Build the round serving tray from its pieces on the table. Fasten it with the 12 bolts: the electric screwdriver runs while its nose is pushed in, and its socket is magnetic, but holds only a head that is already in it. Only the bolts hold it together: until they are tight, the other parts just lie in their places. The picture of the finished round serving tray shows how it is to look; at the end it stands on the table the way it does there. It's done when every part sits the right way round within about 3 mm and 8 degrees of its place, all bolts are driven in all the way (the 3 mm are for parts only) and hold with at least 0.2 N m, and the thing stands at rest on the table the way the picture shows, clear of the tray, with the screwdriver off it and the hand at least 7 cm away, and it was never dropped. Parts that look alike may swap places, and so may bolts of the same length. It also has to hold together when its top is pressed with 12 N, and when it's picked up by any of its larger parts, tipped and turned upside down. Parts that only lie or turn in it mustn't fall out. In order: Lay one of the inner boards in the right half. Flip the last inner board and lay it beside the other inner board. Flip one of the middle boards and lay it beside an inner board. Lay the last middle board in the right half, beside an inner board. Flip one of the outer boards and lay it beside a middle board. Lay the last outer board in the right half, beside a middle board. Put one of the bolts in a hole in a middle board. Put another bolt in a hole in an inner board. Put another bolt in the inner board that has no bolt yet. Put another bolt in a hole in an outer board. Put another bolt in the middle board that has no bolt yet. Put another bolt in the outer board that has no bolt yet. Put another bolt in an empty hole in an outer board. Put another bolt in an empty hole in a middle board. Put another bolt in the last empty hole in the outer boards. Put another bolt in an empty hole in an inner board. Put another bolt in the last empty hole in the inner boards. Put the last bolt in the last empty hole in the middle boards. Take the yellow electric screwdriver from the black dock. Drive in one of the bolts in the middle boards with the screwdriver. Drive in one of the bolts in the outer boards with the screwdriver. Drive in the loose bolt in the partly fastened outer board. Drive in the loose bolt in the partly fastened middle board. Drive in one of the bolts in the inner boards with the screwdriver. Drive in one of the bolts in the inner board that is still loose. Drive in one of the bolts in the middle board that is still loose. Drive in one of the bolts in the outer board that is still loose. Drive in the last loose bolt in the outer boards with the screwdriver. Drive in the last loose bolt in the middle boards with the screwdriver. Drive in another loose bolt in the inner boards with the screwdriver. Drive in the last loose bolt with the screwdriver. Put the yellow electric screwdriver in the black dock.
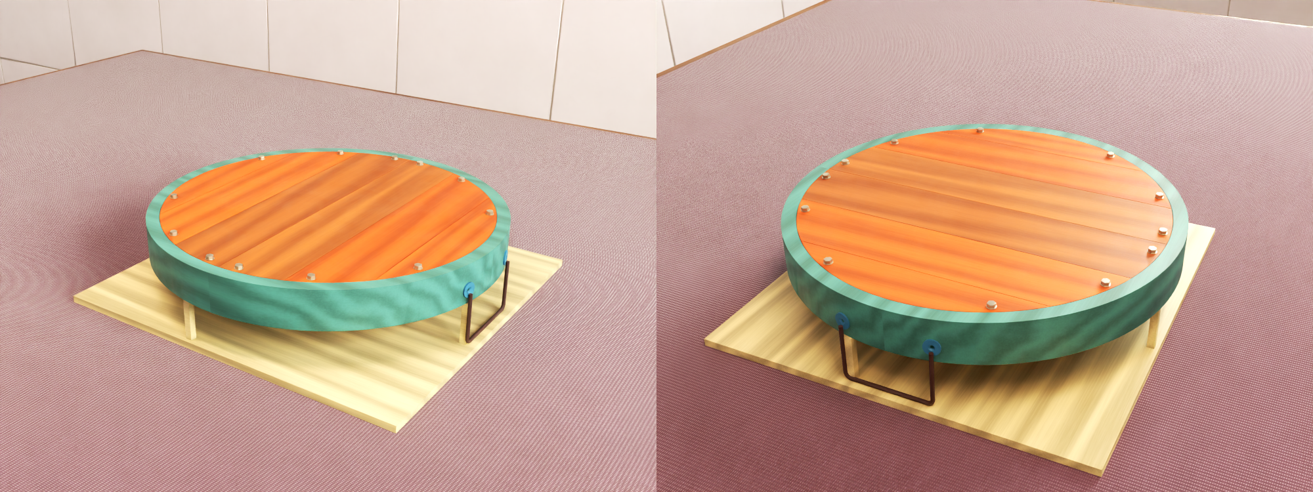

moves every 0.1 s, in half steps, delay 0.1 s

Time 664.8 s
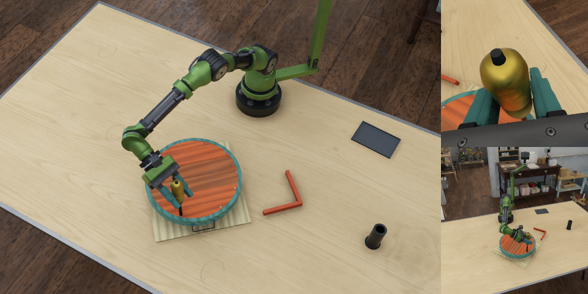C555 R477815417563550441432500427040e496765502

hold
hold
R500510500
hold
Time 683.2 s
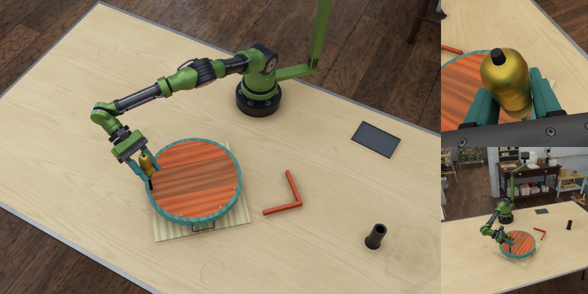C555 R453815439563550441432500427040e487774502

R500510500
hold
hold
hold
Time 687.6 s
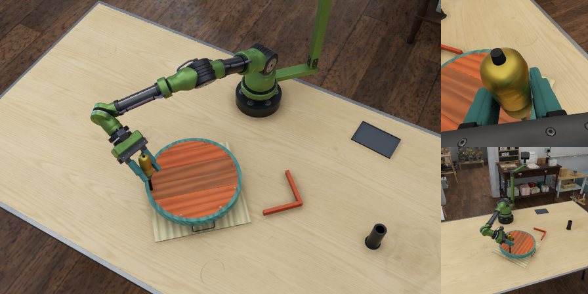C555 R452816439563550441432500427040e487774502

hold
hold
hold
hold
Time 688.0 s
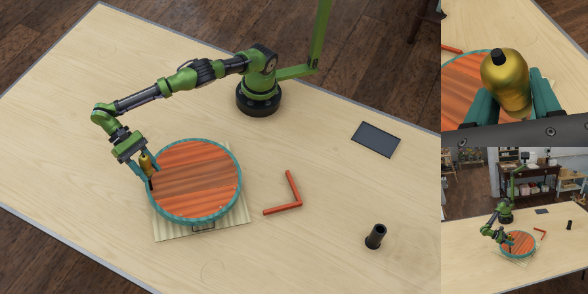C555 R452816439563550441432500427040e487774502

hold
hold
R502504500
R500492500
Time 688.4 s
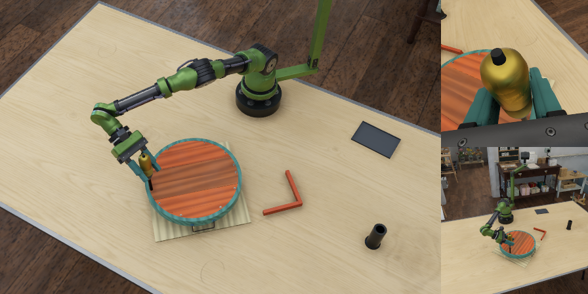C555 R452815439563550441432500427040e487774502

R499480504
R496470517
R492466529
R493484532
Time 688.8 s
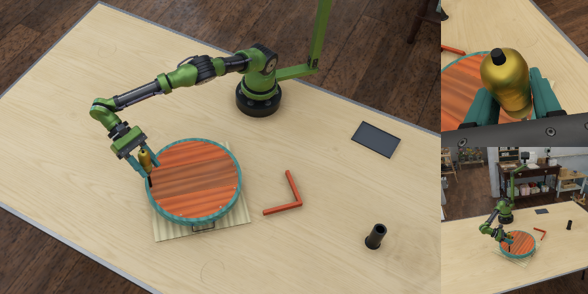C555 R452811442563550441432500427040e487772503

R494502528
R497510515e501500498
R499514504
R502512500
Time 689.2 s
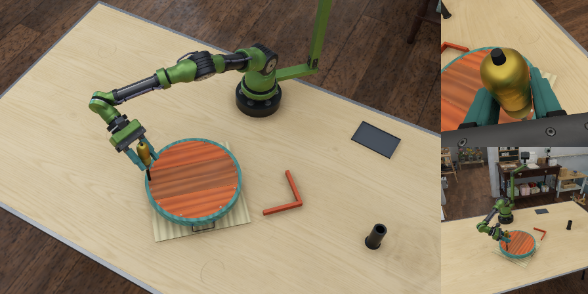C555 R451812446563550441432500427040e487770505

R500508500
R500506500
R500510500
R500512500
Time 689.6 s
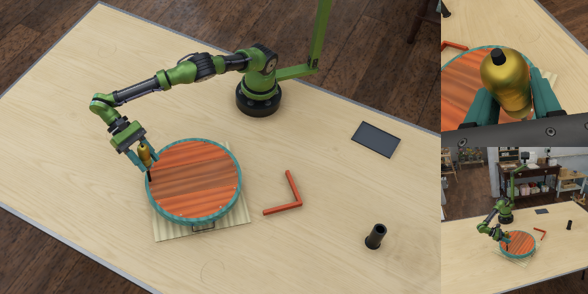C555 R451813446563550441432500427040e487770505

R500512500
R500512500
hold
R500510500
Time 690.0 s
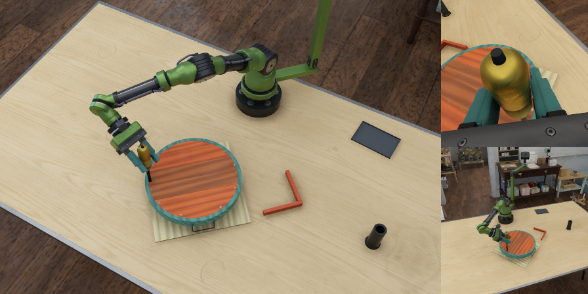C555 R451814446563550441432500427040e487771505

hold
R500510500
hold
hold
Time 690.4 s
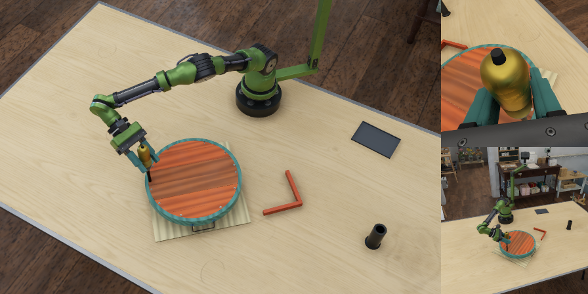C555 R451814446563550441432500427040e487771505

hold
hold
hold
R500510500
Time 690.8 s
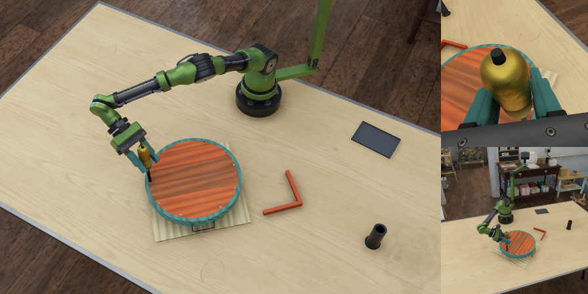C555 R451815446563550441432500427040e487771504

hold
hold
hold
hold
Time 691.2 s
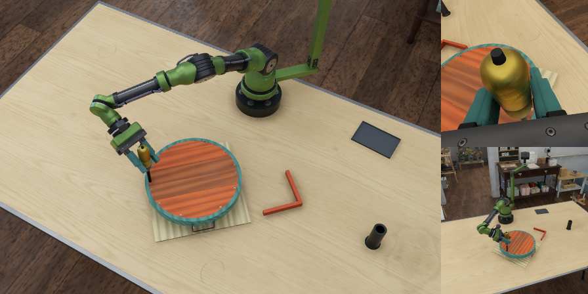C555 R451815446563550441432500427040e487771504

R500510500
hold
hold
hold
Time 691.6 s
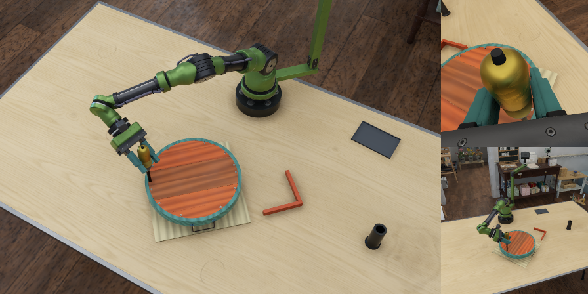C555 R451815446563550441432500427040e487771504

R498510500
hold
hold
hold
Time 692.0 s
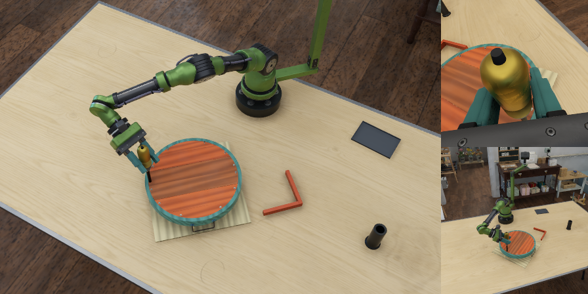C555 R451815446563550441432500427040e486771505

R500510500
hold
hold
hold
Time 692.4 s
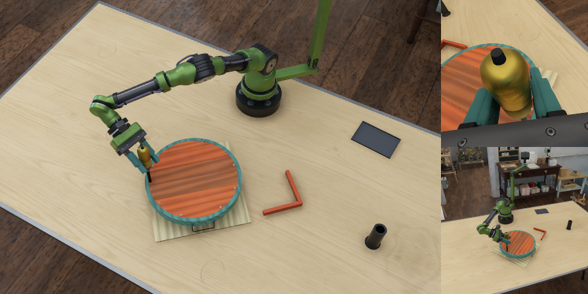C555 R451815446563550441432500427040e487771504

R500510500
hold
hold
R500510500
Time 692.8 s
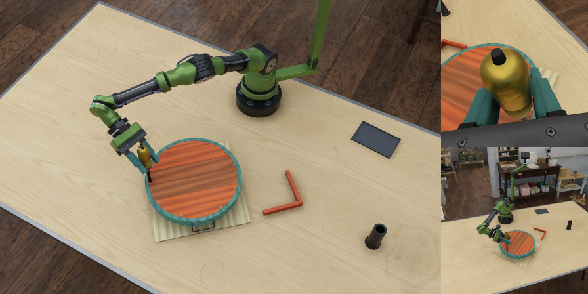C555 R451815446563550441432500427040e487771504

hold
R500512500
hold
hold
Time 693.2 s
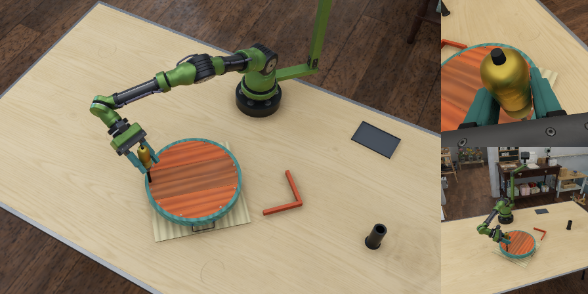C555 R451816446563550441432500427040e487771504

hold
hold
hold
hold
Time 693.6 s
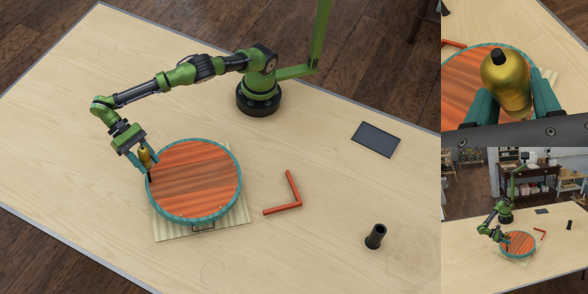C555 R451816446563550441432500427040e487771504

hold
hold
hold
hold
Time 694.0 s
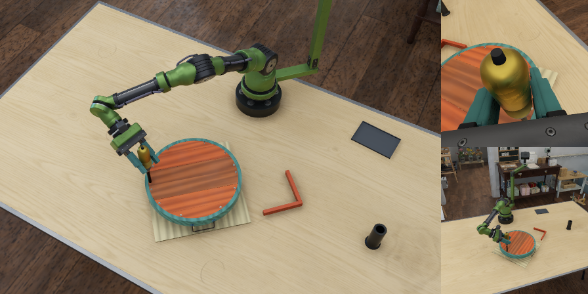C555 R451816446563550441432500427040e487772504

hold
hold
hold
hold
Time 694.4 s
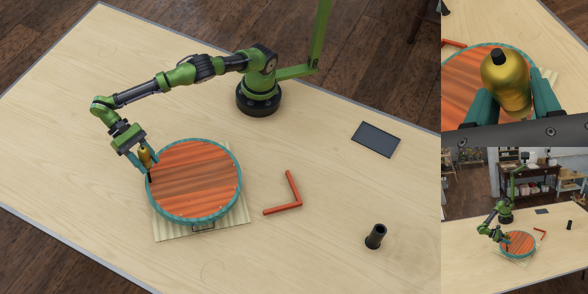C555 R451816446564550442433500426040e487772504

hold
hold
hold
hold
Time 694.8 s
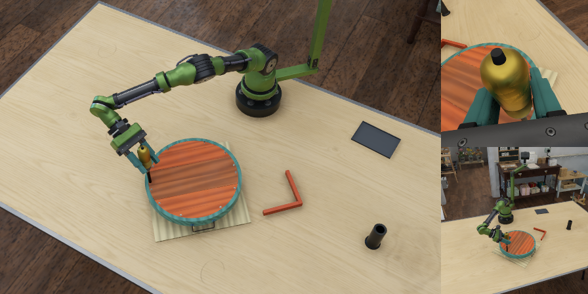C555 R451816446563550441432500427040e487772504

hold
hold
hold
hold
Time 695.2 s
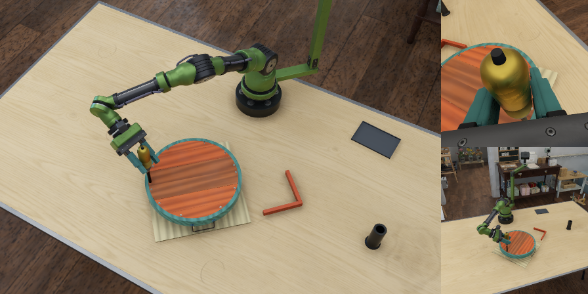C555 R451816446563550441432500427040e487772504

hold
hold
hold
hold
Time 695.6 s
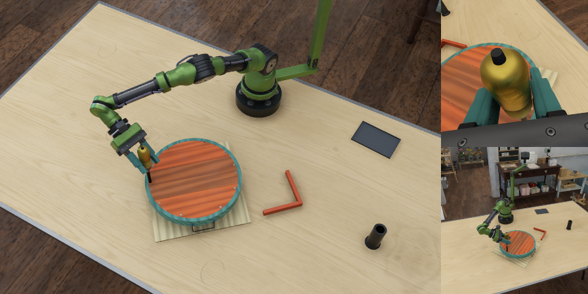C555 R451816446563550441432500427040e487772504

hold
hold
hold
hold
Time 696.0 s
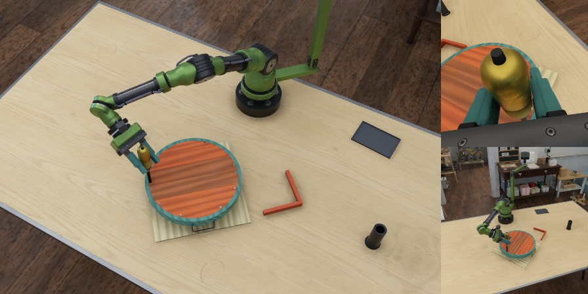C555 R451816446563550441432500427040e487772504

hold
hold
hold
hold
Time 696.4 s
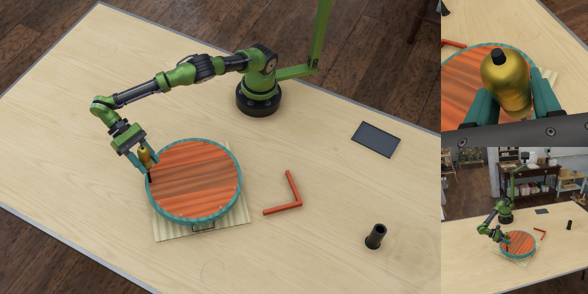C555 R451816446563550441432500427040e487772504

hold
hold
hold
hold
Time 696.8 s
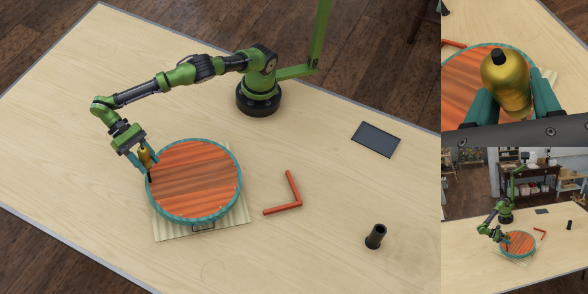C555 R451816446563550441432500427040e487772504

hold
hold
hold
hold
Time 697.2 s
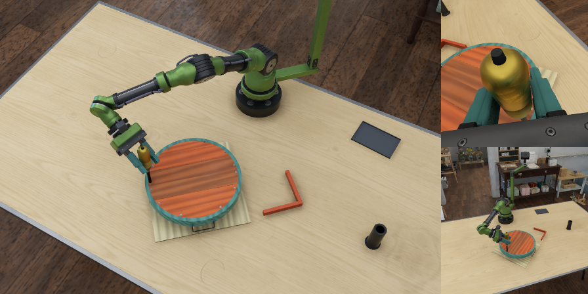C555 R451816446563550441432500427040e487772504

hold
R500504500
R500492500
R501480506
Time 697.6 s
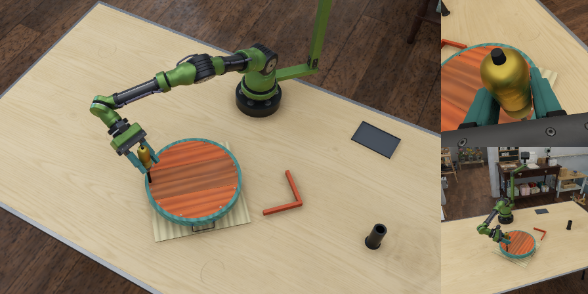C555 R451815446563550441432500427040e487771505

R502470516
R504466534
R505480556e514468515
R505494565
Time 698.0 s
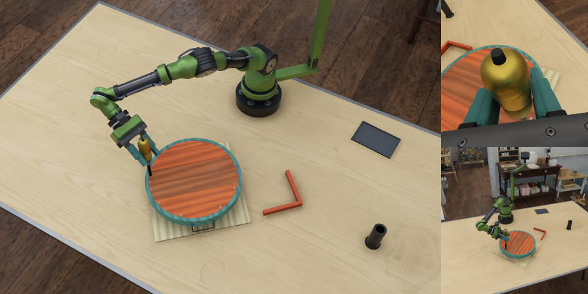C555 R452810451563550441432500427040e488767507

R503504549
R502512528
R501514512
R499512502
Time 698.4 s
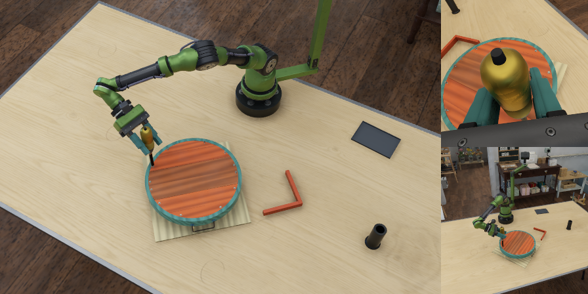C555 R452812460563550441432500427040e489763510

R498508499
R498506499
R498506500
R500508500
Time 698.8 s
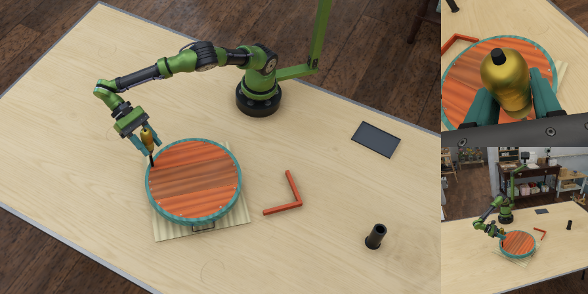C555 R452813460563550441432500427040e489764509

R500512500
R500512500
R500512502
hold
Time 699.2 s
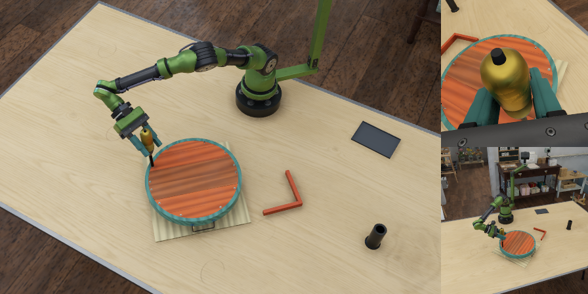C555 R452814460563550441432500427040e489764509

R502510500
R501512498
hold
hold
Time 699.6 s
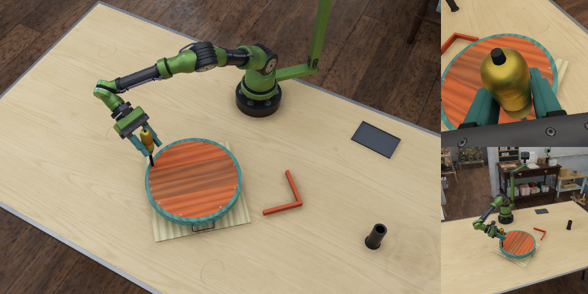C555 R452814460563550441432501427040e488764509

hold
hold
hold
R500512502
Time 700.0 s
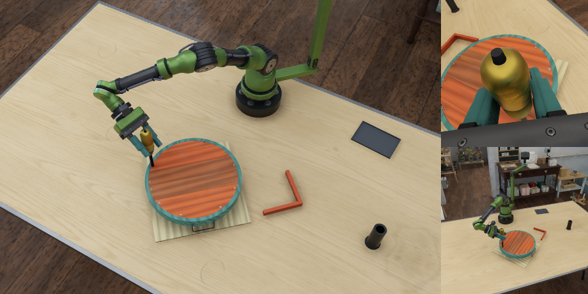C555 R452814460563550441432500427040e488764509

hold
hold
R500510500
hold
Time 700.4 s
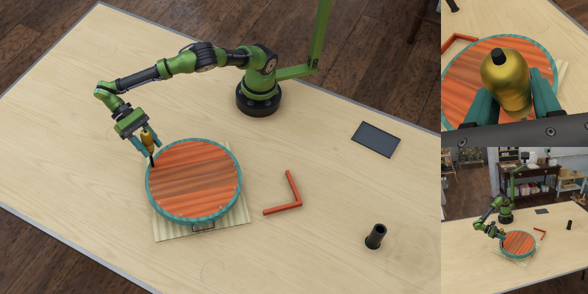C555 R452815460563550441432500427040e488764509

hold
hold
hold
hold
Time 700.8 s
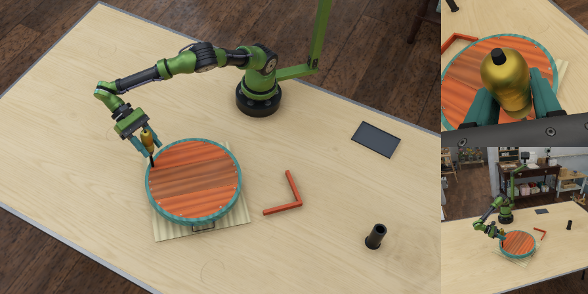C555 R452815460563550441432500427040e488764509

hold
hold
hold
R500510500
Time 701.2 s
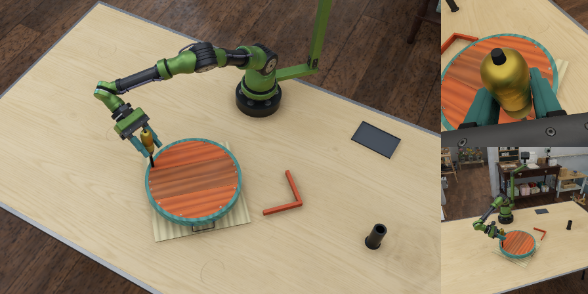C555 R452815460563550441432500427040e488764509

hold
hold
hold
R500510502
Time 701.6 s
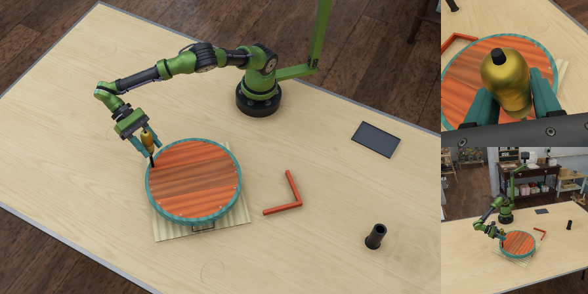C555 R452815460563550441432500427040e488765509

hold
hold
R500510500
hold
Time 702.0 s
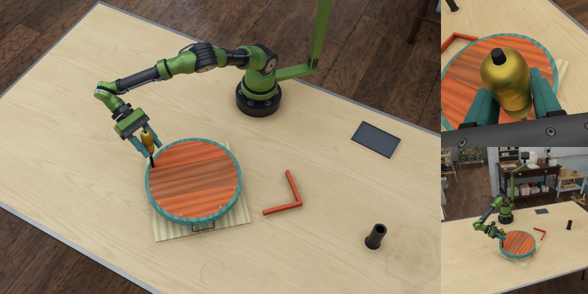C555 R452815460563550441432500427040e488765509

hold
hold
hold
hold
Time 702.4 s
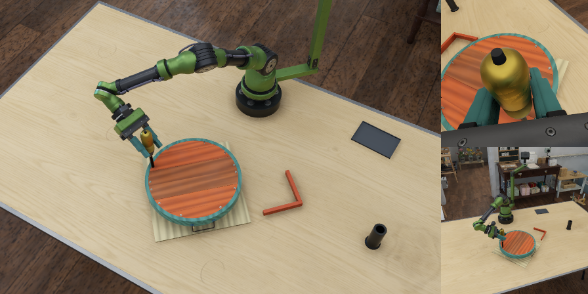C555 R452815460563550441432500427040e488765509

hold
R500510502
hold
R500510500
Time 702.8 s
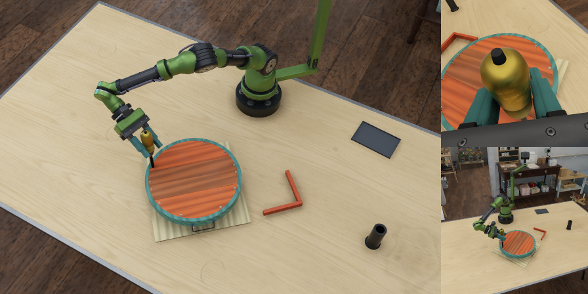C555 R452815460563550441432500427040e488765509

hold
hold
hold
hold
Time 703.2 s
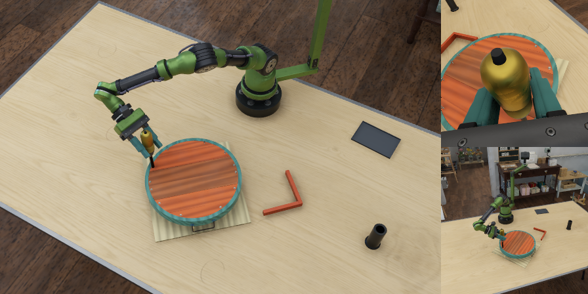C555 R452816460563550441432500427040e488765509

hold
R500510500
hold
hold
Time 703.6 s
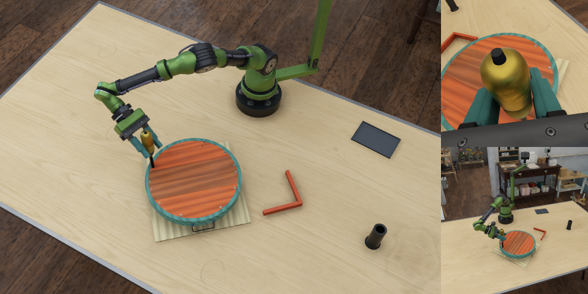C555 R452816460563550441432500427040e488765509

hold
hold
hold
hold
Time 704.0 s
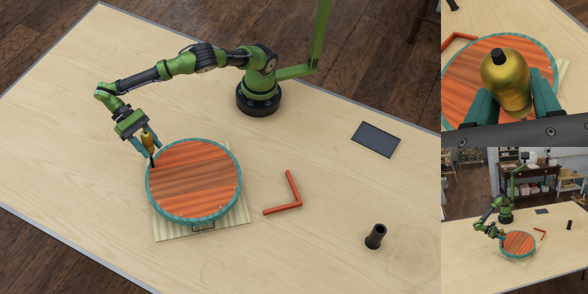C555 R452816460564550442432500426040e488765509

hold
hold
hold
hold
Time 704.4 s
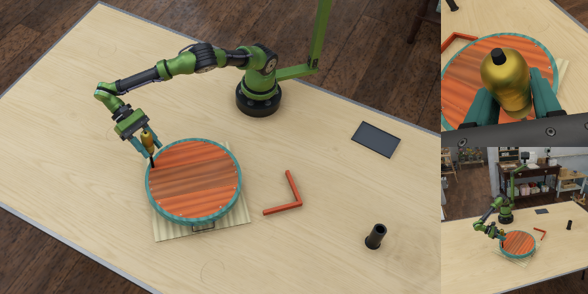C555 R452816460563550441432500427040e488765509

hold
hold
hold
hold
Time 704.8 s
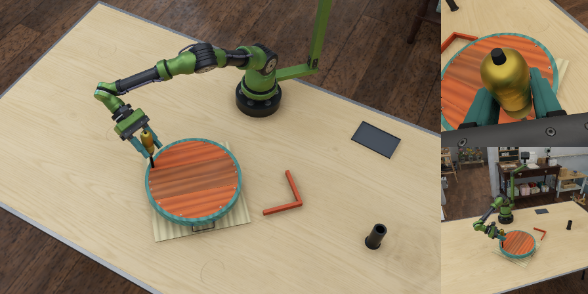C555 R452816460563550441432500427040e488765509

hold
hold
hold
hold
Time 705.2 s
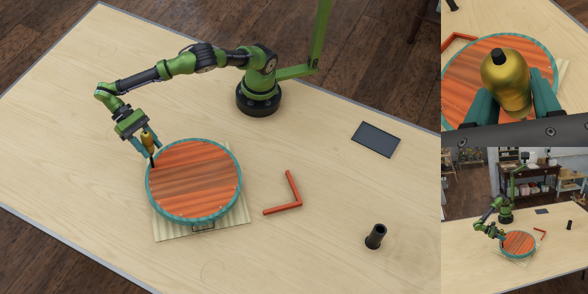C555 R452816460563550441432500427040e488765509

hold
hold
hold
hold
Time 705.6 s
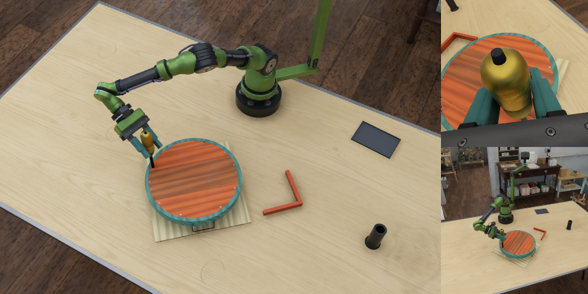C555 R452816460563550441432500427040e488765509

hold
hold
hold
hold
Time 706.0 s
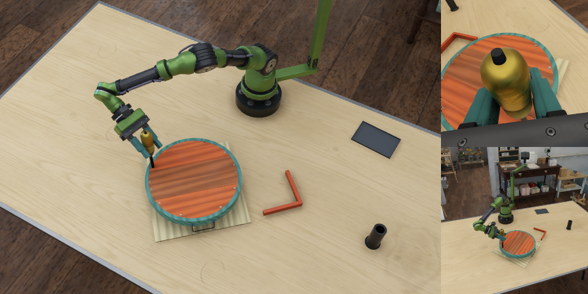C555 R452816460563550441432500427040e488765509

hold
hold
hold
hold
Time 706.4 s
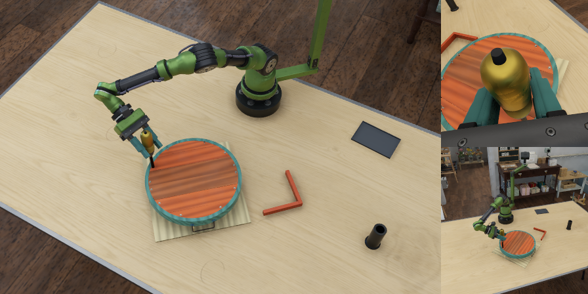C555 R452816460563550441432500427040e488765509

hold
hold
hold
hold
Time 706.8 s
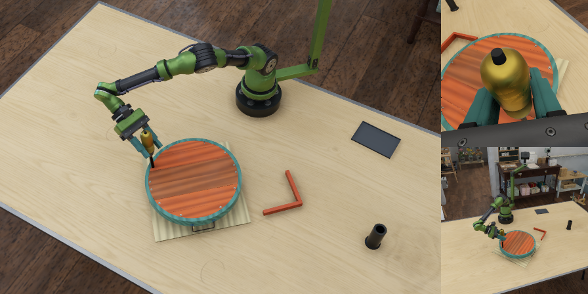C555 R452816460563550441432500427040e488765509

hold
hold
hold
hold
